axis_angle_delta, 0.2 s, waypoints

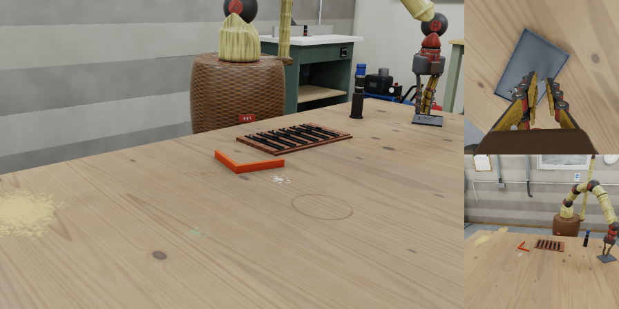R 347 594 44, 0 0 -100, -4 -100 0, 15. Base. Camera 1772 -334 389, -93 17 -32, 17 98 2

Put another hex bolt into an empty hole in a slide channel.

position: 0.0 0.0 -0.3; rotation: 0.66 -0.03 -0.75 0.7
base: 0.0 0.0 0.0
